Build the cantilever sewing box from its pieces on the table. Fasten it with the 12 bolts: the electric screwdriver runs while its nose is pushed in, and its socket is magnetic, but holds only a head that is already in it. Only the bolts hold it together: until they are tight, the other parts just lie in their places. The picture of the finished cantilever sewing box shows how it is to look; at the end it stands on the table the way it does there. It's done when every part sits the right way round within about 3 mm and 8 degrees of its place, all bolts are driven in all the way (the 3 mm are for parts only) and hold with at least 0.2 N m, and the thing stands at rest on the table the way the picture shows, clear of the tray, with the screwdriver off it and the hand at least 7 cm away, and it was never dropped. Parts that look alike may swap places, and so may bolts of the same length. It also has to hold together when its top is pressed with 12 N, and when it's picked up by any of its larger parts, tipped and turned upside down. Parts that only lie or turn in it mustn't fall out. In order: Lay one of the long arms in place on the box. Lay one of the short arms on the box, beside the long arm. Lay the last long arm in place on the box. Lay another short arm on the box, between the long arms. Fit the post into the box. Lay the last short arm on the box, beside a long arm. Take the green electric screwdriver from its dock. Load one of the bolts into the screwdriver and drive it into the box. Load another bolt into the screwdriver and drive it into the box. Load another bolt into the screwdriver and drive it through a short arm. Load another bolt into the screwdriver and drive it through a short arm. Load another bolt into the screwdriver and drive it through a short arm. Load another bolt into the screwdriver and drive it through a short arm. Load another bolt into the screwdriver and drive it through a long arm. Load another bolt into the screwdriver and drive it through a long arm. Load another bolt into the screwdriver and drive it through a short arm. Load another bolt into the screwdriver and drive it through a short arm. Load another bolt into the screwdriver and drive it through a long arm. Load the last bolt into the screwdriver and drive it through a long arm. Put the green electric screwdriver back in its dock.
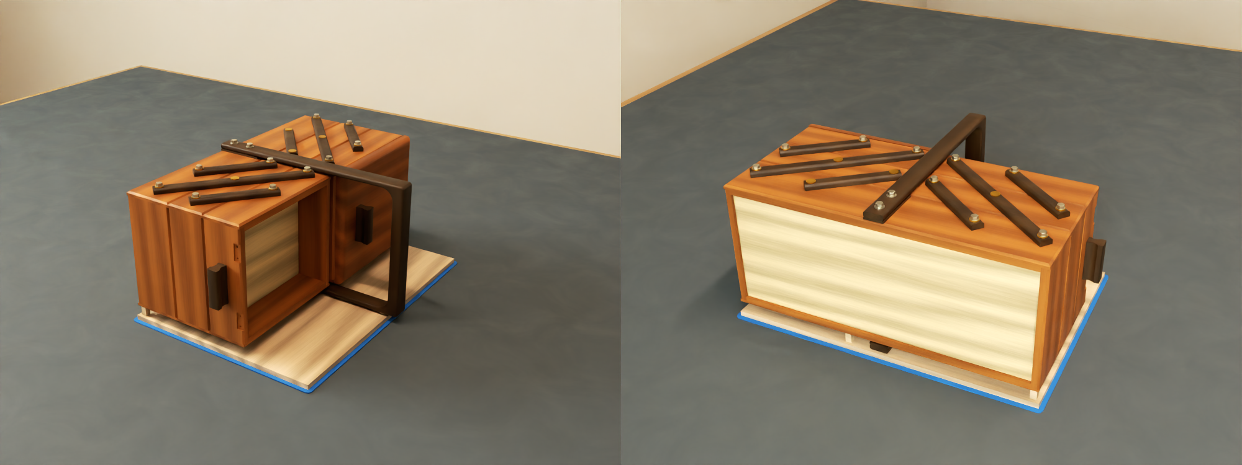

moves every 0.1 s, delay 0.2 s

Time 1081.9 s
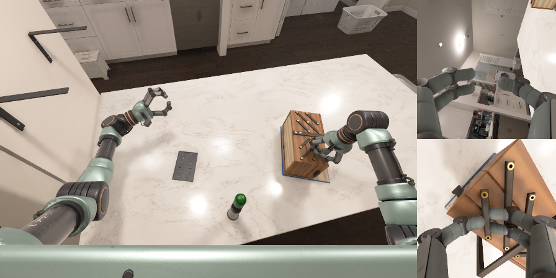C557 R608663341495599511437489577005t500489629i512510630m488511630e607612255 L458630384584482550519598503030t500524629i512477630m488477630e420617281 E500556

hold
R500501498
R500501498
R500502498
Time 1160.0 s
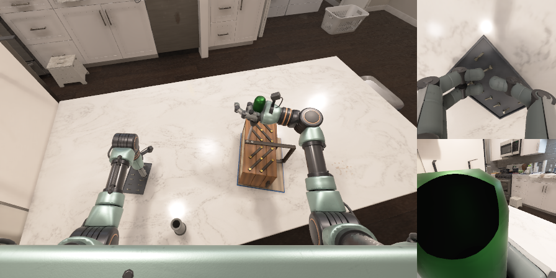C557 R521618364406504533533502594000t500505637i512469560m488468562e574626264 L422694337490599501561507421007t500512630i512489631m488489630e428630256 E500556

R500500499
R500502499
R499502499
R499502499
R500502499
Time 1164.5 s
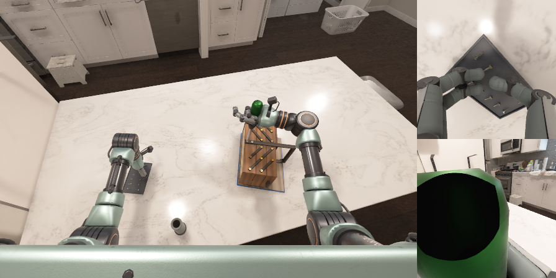C556 R521624364406506533533502594000t500505637i512469560m488468562e573626265 L422694337490599501561507421007t500512630i512489631m488489630e428630257 E500556

hold
R501504499
R501504499
hold
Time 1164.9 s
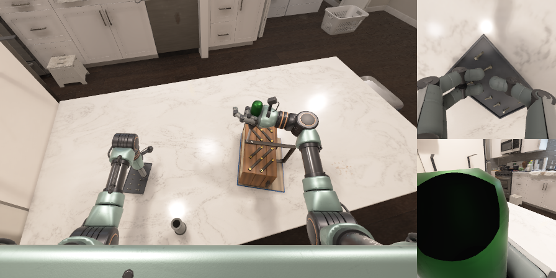C556 R521624364406506533533501595000t500505637i512469560m488468562e573626265 L422694337490599501561507421007t500512630i512489631m488489630e428630257 E500556

hold
R501504499
hold
hold
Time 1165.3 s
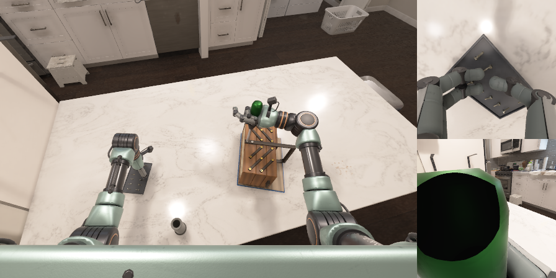C556 R520624364406506533533502594000t500505637i512469560m488468562e573626265 L422694337490599501561507421007t500512630i512489631m488489630e428630257 E500556

R501504498
hold
hold
R502504499
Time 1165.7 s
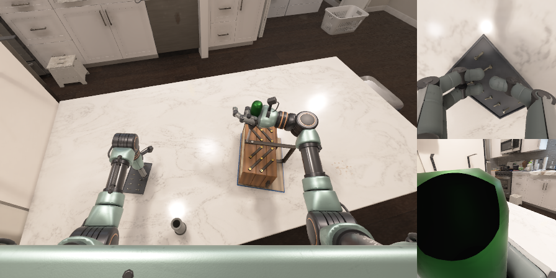C556 R520624364406506533533502594000t500505637i512469560m488468562e573626265 L422694337490599501561507421007t500512630i512489631m488489630e428630257 E500556

hold
R501504499 L501500500
L501502500501500499500
R501505498 L501503500501501497500
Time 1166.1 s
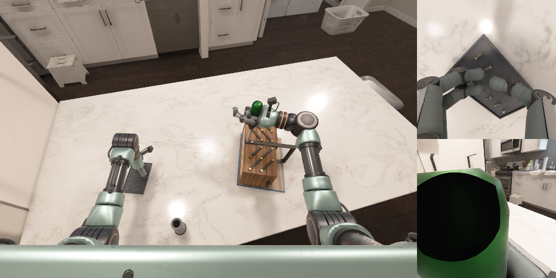C556 R521625365406506533533502594000t500505637i512469560m488468562e573626265 L422694337490599501561507421007t500512630i512489631m488489630e428630257 E500556

L500503500501501497500
L500502501501500498500
L500503501
R502504499 L500503501
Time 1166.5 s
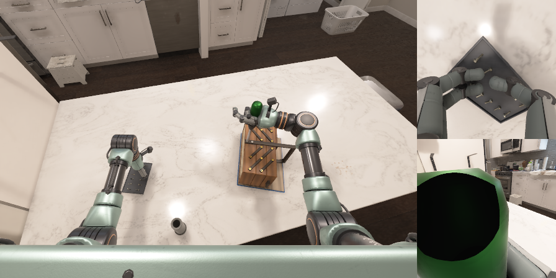C556 R520625364406506533533501594000t500505637i512469560m488468562e573626265 L423696338493600502561506421007t500512630i512489631m488489630e427630256 E500556

L500503501
L501503500
R501505498 L501503499
L501502499
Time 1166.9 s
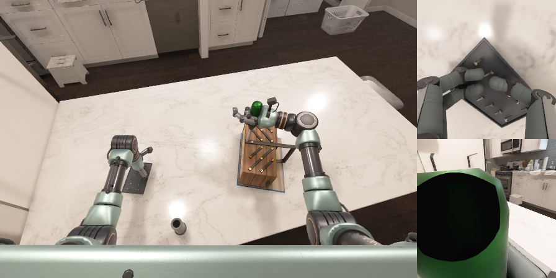C556 R521625364406506533533502594000t500505637i512469560m488468562e573626265 L422697338494600502561506421007t500512630i512489631m488489630e427630257 E500556

L501502499
L501502500
R501504500500501502500 L500499500
hold
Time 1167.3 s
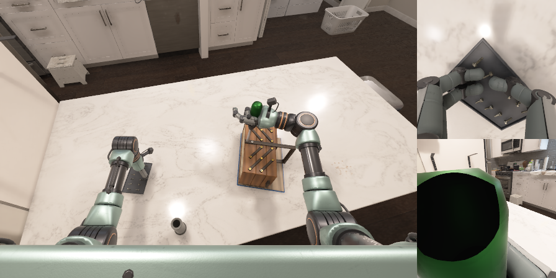C556 R520625364405506532532501595000t500505637i512469560m488468562e573626266 L423698338494600502561506421006t500512629i512489631m488489630e427630257 E500556

R501505499
hold
hold
hold
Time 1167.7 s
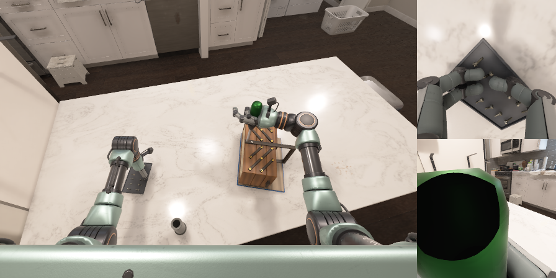C556 R520625365406506533533502594000t500505637i512469560m488468562e573626266 L423698338494600502561506421006t500512629i512489631m488489630e427630257 E500556

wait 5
L501500499
L501501499
L500501499
hold
L500501500
Lt500501501
hold
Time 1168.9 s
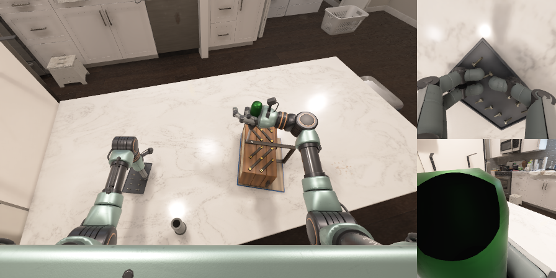C556 R520625365406506533533501594000t500505637i512469560m488468562e573626266 L423698338494600503561506421006t500512629i512489631m488489630e427630257 E500556

hold
hold
Lt500502501
Lt500501501i500501500
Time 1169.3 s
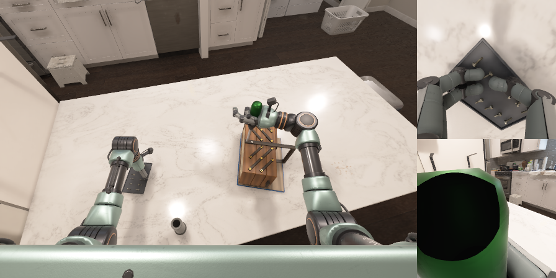C556 R520625365406506533533501594000t500505637i512469560m488468562e573626266 L423698338494600502561506421006t500512629i512489631m488489630e427630257 E500556

L500502499t500498499i500502499m500502499
Lt500496498i500504498m500503498
Lt500495498m500504498
Li500503499
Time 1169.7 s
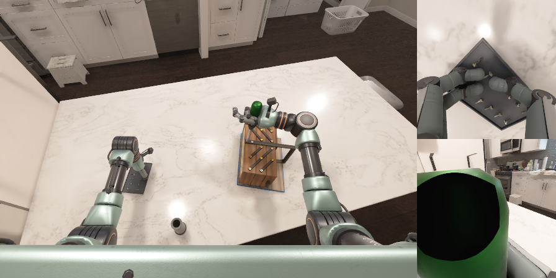C556 R520625365406506533533501594000t500505637i512469560m488468562e573626266 L423698338494600503561506421006t500512629i512490630m488489630e427630257 E500556

hold
L500501500t500499500i500502500m500502500
Lt500499500
hold
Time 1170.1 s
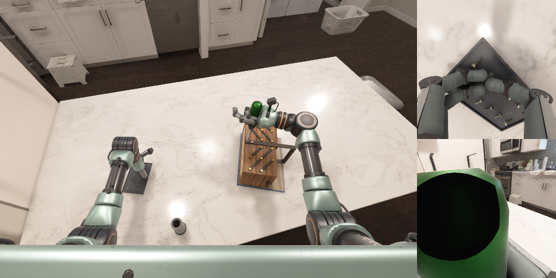C556 R520625365406506533533502594000t500505637i512469560m488468562e573626266 L423699338494600503561506421000t500507627i512493628m488492629e427630257 E500556

Lt500498500i500501500m500502500
L501501499i500501500
L501502499t500500501i500500501m500500501
hold
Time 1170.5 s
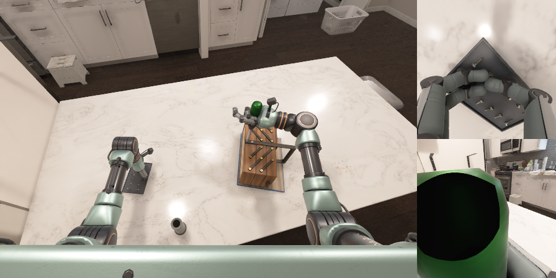C556 R520625365406506533533501594000t500505637i512469560m488468562e573626266 L422699338494600503561506421000t500506627i512494628m488494629e427630257 E500556

Li500501501
hold
L501501499
hold
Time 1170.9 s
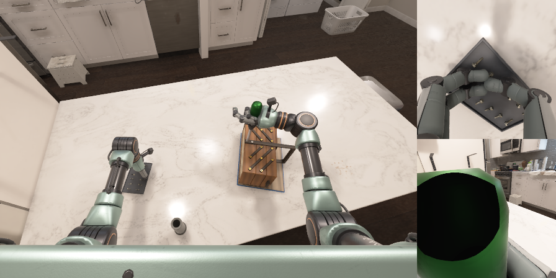C556 R520625365406506533533501594000t500505637i512469560m488468562e573626266 L422699338493600503561506421000t500506627i512495628m488495629e427630257 E500556

Lt500500501
hold
hold
hold
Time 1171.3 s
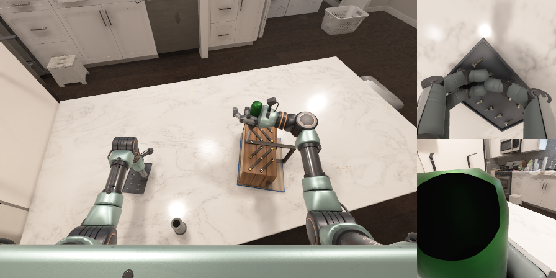C556 R520625365406506533533501594000t500505637i512469560m488468562e573626266 L422699338494600503561506421000t500506627i512495629m488494629e427630257 E500556

hold
Lm500501500
hold
hold
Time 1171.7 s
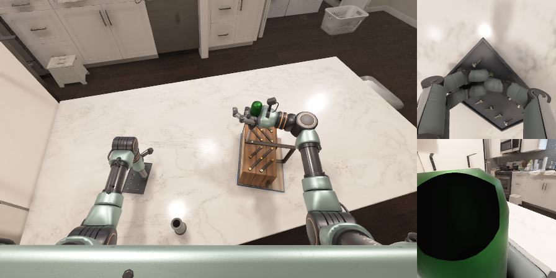C556 R520625365406506533533501594000t500505637i512469560m488468562e573626266 L422699338494600503561506421000t500506627i512495629m488494629e427630257 E500556

hold
hold
hold
hold
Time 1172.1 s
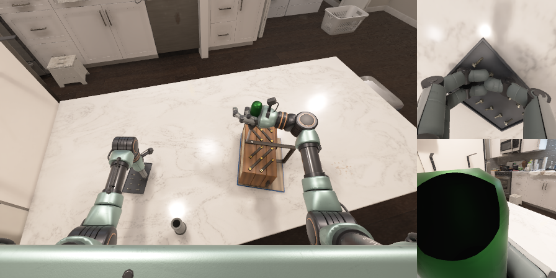C556 R520625365406506533533501594000t500505637i512469560m488468562e573626266 L422699338494600503561506421000t500506627i512495629m488495629e427630257 E500556

hold
hold
hold
hold
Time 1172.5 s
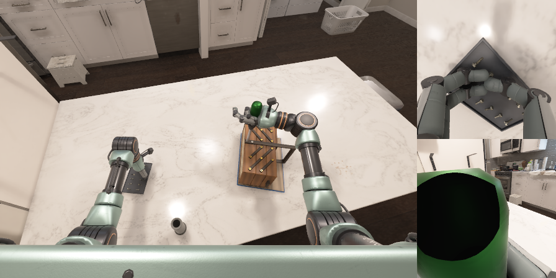C556 R520625365406506533533501594000t500505637i512469560m488468562e573626266 L422699338494600503561506421000t500506627i512495629m488495629e427630257 E500556

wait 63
R501502498
R501499498 L501500500
R501496499 L501498500
R501494499 L501496500
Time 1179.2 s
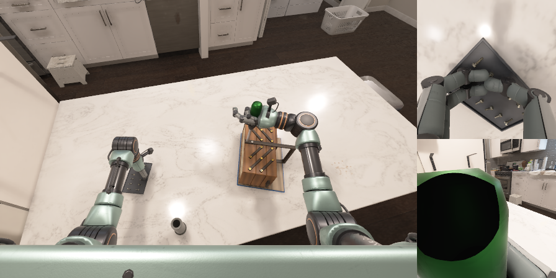C556 R520625365406506533533501594000t500505637i512469560m488468562e573626265 L422699338494600503561506421000t500506627i512495629m488495629e427630257 E500556

R501491498 L501493499t500499500i500501500
R501487498 L501491499
R500483498 L500489498
R500483498 L500487498500501499500i500501500
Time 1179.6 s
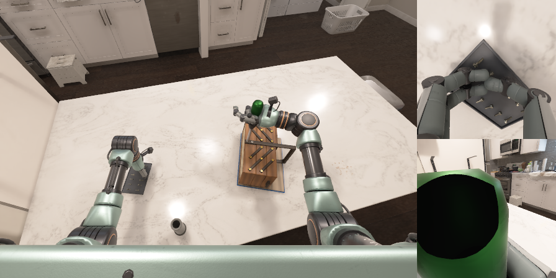C557 R521622364406504533533502594000t500505637i512469560m488468562e573626264 L423697337494600502561506421000t500506628i512495629m488495629e427630256 E500556

R497481499501500501500 L508488501499501496500
R493478499501499502500 L519490505498500492500
R492471499502498502500 L528488508497500488500m500501500
R493465498503498502500 L533486509497500485500
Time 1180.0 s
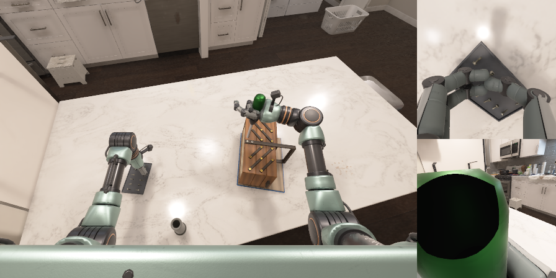C556 R520615364406502533533502594000t500505637i512469560m488468562e574626265 L425692338498600502561503420000t500506628i512495629m488495629e426630256 E500556

R491462496503497503500 L538483511497500482500
R489462495503497504500 L541481512496500481500i500501500
R489465496503498505500 L541480512496500481500
R490470497502499505500 L541482510497501481500t500498500
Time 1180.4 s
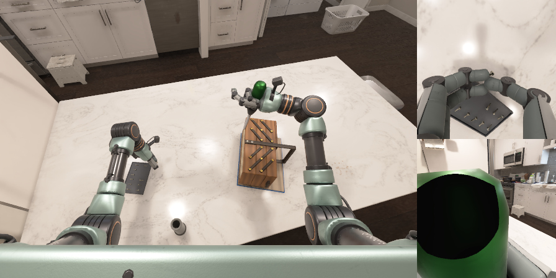C557 R516600363404496529529499596000t500505637i512469560m488468562e572625268 L441685343521598497559485421000t500506628i512495630m488495630e428628263 E500556

R492475497502500504500 L542482509497501481500
R493479497502500504500 L543481509497500481500t500498499i500502499
R495487497 L542481508497500481500m500502499
L542482508496500481500t500498499
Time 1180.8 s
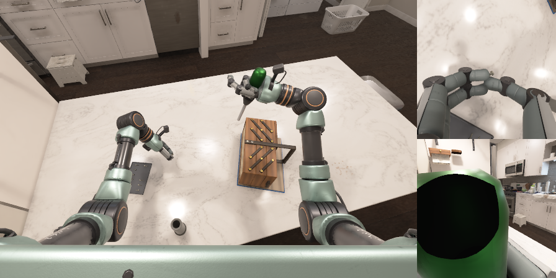C557 R512588362405488528528498596000t500505637i512469560m488468562e569624271 L460677348547588491551465422000t500505629i512495630m488495630e432625271 E500556

L541481508496500481500i500503499
L543478508497500481500t500497498m500503499
L542477507497499482500
L541476507497499482500t500496498i500503498
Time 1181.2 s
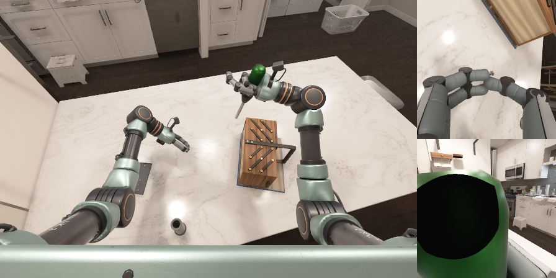C557 R511586362405486528528498596000t500505637i512469560m488468562e567624271 L479668352570570487538448424000t500505629i512496630m488495630e436621278 E500556

L539478508497499482500
L540479508497499482500
L540479507498498483500
L538480506498498484500
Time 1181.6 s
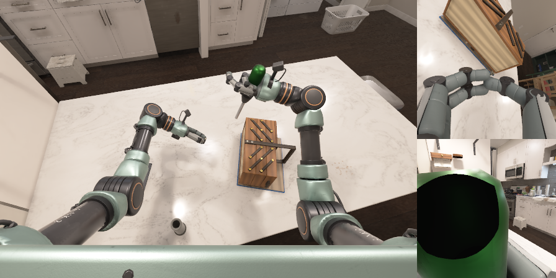C557 R511586362405486528528498596000t500505637i512469560m488468562e567625271 L494659355584551485525437427000t500505629i512496630m488496630e441617284 E500556

L536482504498498485500
L533484502498498487500
L525487501498498490500
L520488500498498492500
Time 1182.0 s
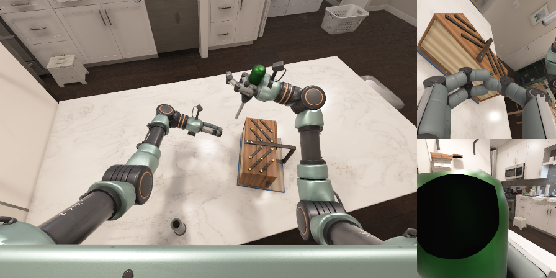C557 R511586362405486528528498596000t500505637i512469560m488468562e567625271 L513649359595527486509429430000t500504629i512496630m488496630e447612289 E500556

L511492500
hold
L499498498
L499499498501500499500
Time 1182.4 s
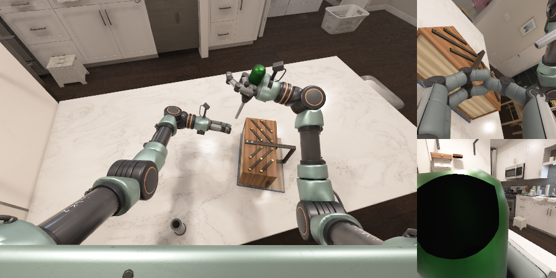C557 R511586362405486528528498596000t500505637i512469560m488468562e567625271 L520645360598517487504427432000t500504629i512496630m488496630e451609292 E500556

hold
L499498498500500500500
L499498498
hold
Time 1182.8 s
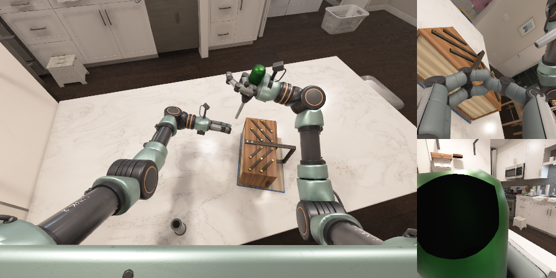C557 R511586362405486528528498596000t500505637i512469560m488468562e567625271 L520645360598517487503427431000t500504629i512496630m488496630e451609292 E500556

hold
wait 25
R499500499
R499507501500504499500 L500497498
R500514503500508500500 L500496498
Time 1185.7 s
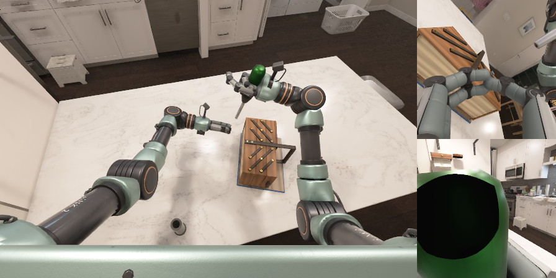C557 R511586362405486528528498596000t500505637i512469560m488468562e567625271 L520645360598517487503427432000t500504629i512496630m488496630e451609292 E500556

R500515502500510500500 L500496498
R500513501499512500500 L500496498
R500510501499511500500 L500496498
R500508501500509500500 L500497498
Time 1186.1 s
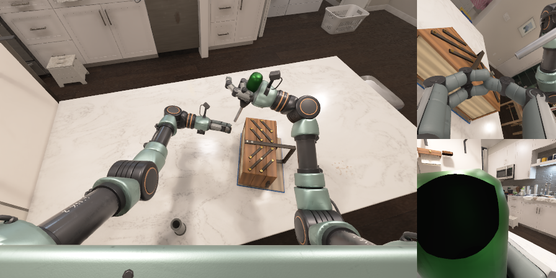C557 R511593364409485539540498592000t500505637i512469560m488468562e565627266 L520644360598517487503427432000t500504629i512496630m488496630e451610291 E500556

R499506501500506500500 L500497498
R499503500500503500500 L499497498
hold
R499499499
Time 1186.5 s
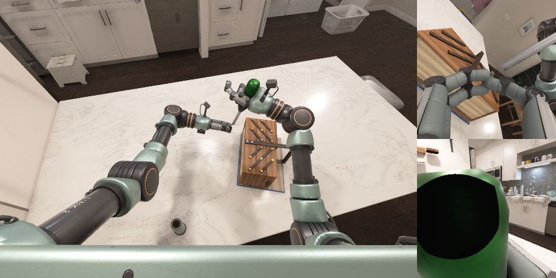C557 R512596365414484549550499587000t500505637i512469560m488468562e562629260 L521643360598517487503427432000t500504629i512496630m488496630e451610291 E500556

R499498499499500499500
hold
hold
hold
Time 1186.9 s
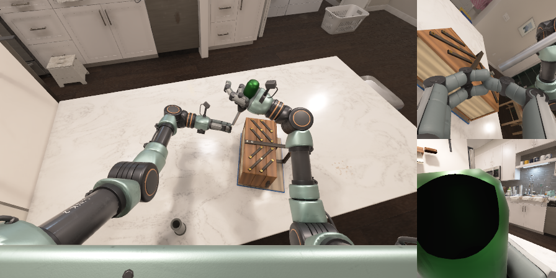C557 R511597365415484550551499586000t500505637i512469560m488468562e562630259 L520643359598517487503427432000t500504629i512496630m488496630e451610291 E500556

hold
hold
hold
R499498498
hold
hold
L500498498
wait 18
Lt500497498
L500497498i500503499
L500495498t500498499
L500494498m500502499
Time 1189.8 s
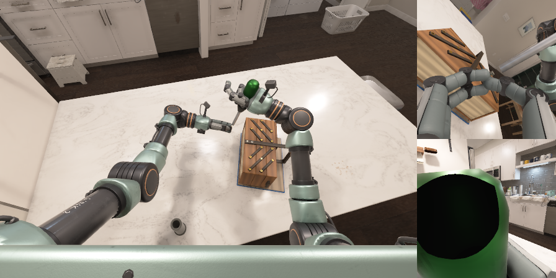C557 R511597365415484550551499586000t500505637i512469560m488468562e562630259 L520643359598517487503427432000t500504629i512496630m488496630e451610291 E500556

L500494498i500502499
L500494497t500498499
L500495497m500501499
L500496498
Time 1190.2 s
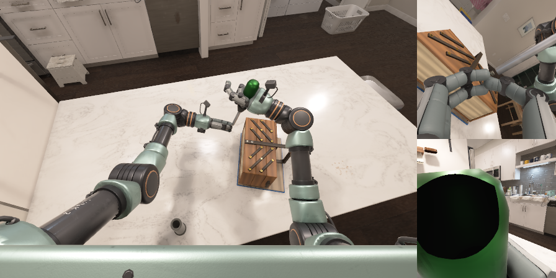C557 R511597365415484550551499586000t500505637i512469560m488468562e562630259 L521642359598517487503427432000t500505629i512496630m488496630e452611290 E500556

L501497498
L501497498
hold
L499498499
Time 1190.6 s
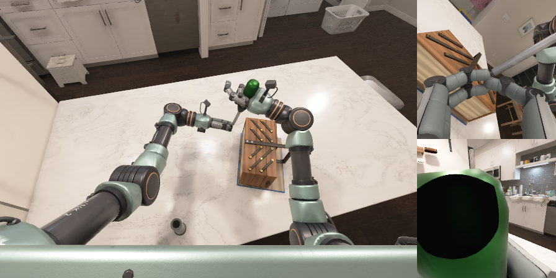C557 R511597365415484550551499586000t500505637i512469560m488468562e562630259 L521640359598517487503427432000t500505629i512496630m488496630e452612289 E500556

L499498500
L498498499
L499499497
L500499497
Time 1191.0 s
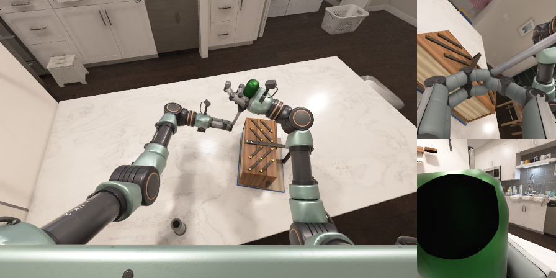C557 R511597365415484550551499586000t500505637i512469560m488468562e562630259 L521640359598517487503427432000t500505629i512496630m488496630e452612289 E500556

L501499499
L500498499
L499498498
hold
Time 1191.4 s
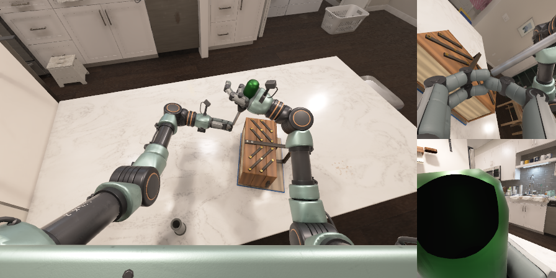C557 R511597365415484550551499586000t500505637i512469560m488468562e562630259 L521640359598517487503427432000t500505629i512496630m488496630e452612289 E500556

L501499498
L501498498
hold
L499497498
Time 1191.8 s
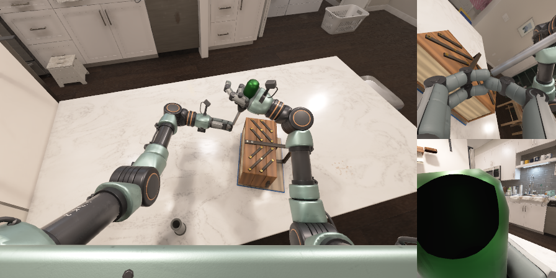C557 R511597365415484550551499586000t500505637i512469560m488468562e562630259 L521640359598517487503427432000t500505629i512496630m488496630e452612289 E500556

hold
hold
L500498499
hold
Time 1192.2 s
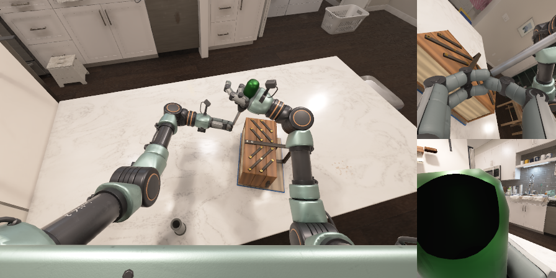C557 R511597365415485550551499586000t500505637i512469560m488468562e562629259 L521640359598517487503427432000t500505629i512496630m488496630e452612288 E500556

L500499499
L500500499
L499501499
L499502499
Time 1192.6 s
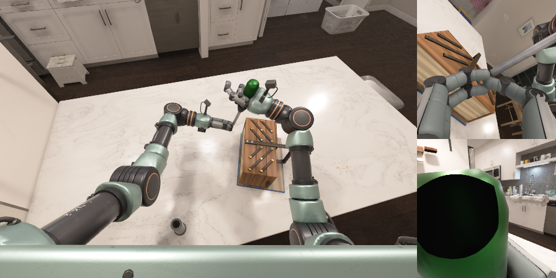C557 R511597365415485550551499586000t500505637i512469560m488468562e562630259 L521640359598517487503427432000t500505629i512496630m488496630e452612289 E500556

L499503498
hold
L499501498
hold
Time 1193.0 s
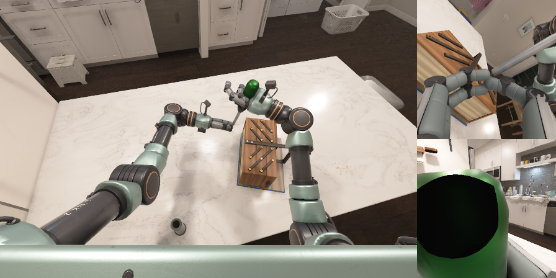C557 R511597365415484550551499586000t500505637i512469560m488468562e562630259 L521641359598517487503427431000t500505629i512496630m488496630e452611289 E500556

hold
hold
hold
hold
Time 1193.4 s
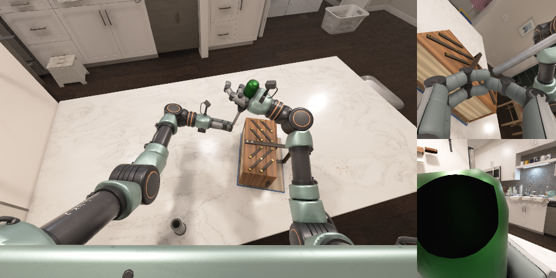C557 R511597365415484550551499586000t500505637i512469560m488468562e562630259 L521641359598517487503427432000t500505629i512496630m488496630e452611290 E500556

hold
hold
L499499498
hold
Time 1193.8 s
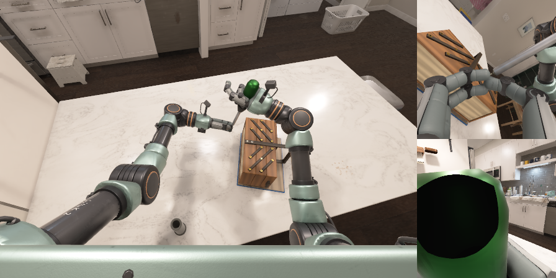C557 R511597365415484550551499586000t500505637i512469560m488468562e562630259 L521641359598517487503427432000t500505629i512496630m488496630e452611290 E500556

hold
hold
hold
hold
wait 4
